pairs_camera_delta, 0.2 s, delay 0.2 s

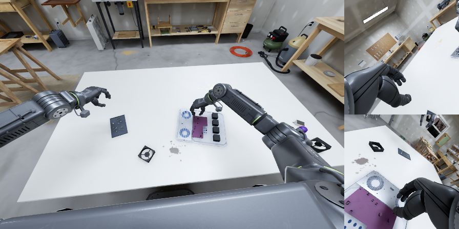R 147 -4 720, 6 61 79, -98 -11 16, 20, tips 12 23 105, 20 56 105, 5 55 105, -8 34 55, -18 32 50. L -308 -64 568, 11 29 95, -31 92 -24, 28, tips 13 -19 105, 20 -60 105, 5 -60 105, -8 -34 55, -17 -33 50. Base. Head -6 54. Camera 1449, 0 -59 -81

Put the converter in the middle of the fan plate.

R: position x=+0 y=+0 z=-1 rotation rx=+0.0 ry=+0.0 rz=+0.0 grip=-1 thumb thumb_x=+0 thumb_y=+0 thumb_z=-1 index index_x=+0 index_y=+0 index_z=+0 middle middle_x=+0 middle_y=+0 middle_z=+0 ring ring_x=+0 ring_y=+0 ring_z=-1 little little_x=+0 little_y=+0 little_z=-1 | L: position x=+0 y=+0 z=-1 rotation rx=+0.0 ry=-0.1 rz=+0.0 thumb thumb_x=+0 thumb_y=+0 thumb_z=+0 index index_x=+0 index_y=+0 index_z=+0 middle middle_x=+0 middle_y=+0 middle_z=+0 ring ring_x=+0 ring_y=+0 ring_z=+0 little little_x=+0 little_y=+0 little_z=+0 | base forward=-8 left=-103 turn_left=+0.0 | head pan=+0.0 tilt=+0.1
